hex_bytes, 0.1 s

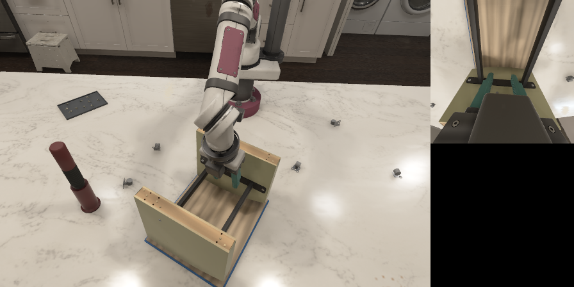R 44 501 368, 13 96 23, -86 0 50, 40. Camera 610, 3 72 69, 100 -4 0

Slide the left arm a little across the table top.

7F67FA8638007F8801800
